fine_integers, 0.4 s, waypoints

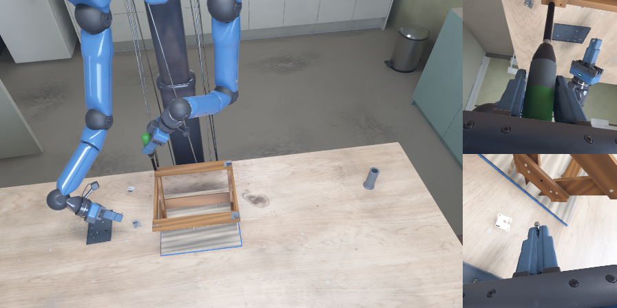R 463 -260 889, 2 75 -66, 65 49 58, 2. L 307 -115 1098, -6 -65 -76, 100 -8 -1, 38. Base. Camera 1253 102 2051, -67 7 -74, 13 99 -3
46321,-25974,88920,-9244,-24758,-11329,182,30722,-11523,109794,18907,17524,-7088,3837,0,0,0

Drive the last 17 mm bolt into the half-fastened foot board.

48068,-23964,91324,-14550,-19205,-11549,0,30738,-11534,109370,18930,17551,-7056,2855,-1,-9,-1
